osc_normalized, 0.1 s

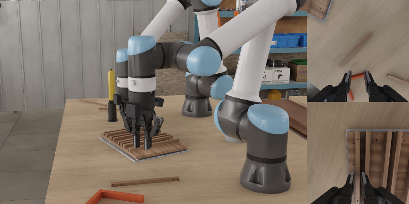R 427 -122 60, -1 0 -100, -37 93 0, 16. L 430 399 150, 0 -1 -100, -73 68 -1, 30. Camera 569 1569 539, -14 -96 -23, -99 15 0

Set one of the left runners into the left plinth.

[0.002, -0.004, 0.036, 0.000, 0.000, 0.000, 0.63, 0.000, 0.000, 0.000, 0.000, 0.000, 0.000, 0.29]
